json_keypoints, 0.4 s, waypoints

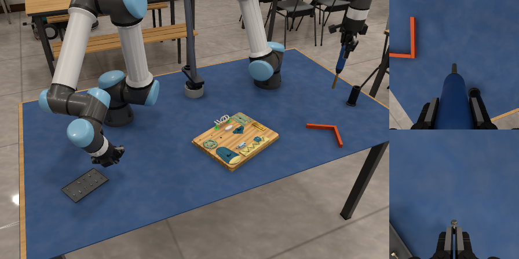R 417 -506 73, -38 32 -87, 14 95 29, 2. L 410 530 321, 0 0 -100, -90 43 1, 32. Camera 1337 -579 925, -71 31 -63, 40 92 1
{"right": {"points": [462.2, -544.5, 177.5, 415.4, -516.7, 69.9, 418.5, -495.8, 76.2]}, "left": {"points": [410.5, 529.5, 441.2, 386.6, 541.3, 321.3, 433.5, 518.8, 321.1]}}

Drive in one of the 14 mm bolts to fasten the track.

{"right": {"points": [469.8, -483.9, 157.1, 405.6, -425.6, 73.5, 415.6, -409.3, 79.6]}, "left": {"points": [418.6, 385.7, 445.0, 408.9, 389.2, 325.0, 427.6, 382.2, 325.0]}}
